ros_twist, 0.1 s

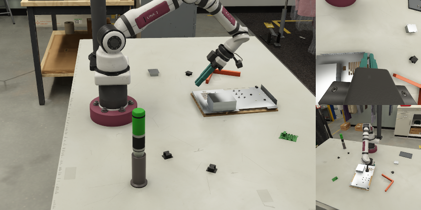R 335 137 818, -58 10 -81, 8 99 6, 6. Camera 1 -1324 1496, 11 88 -47, 99 -11 2

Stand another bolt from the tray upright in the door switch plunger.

twist: {linear: {x: 0.053, y: -0.099, z: -0.009}, angular: {x: -0.16, y: 0.00, z: 0.01}}
gripper: {position: 0.004}
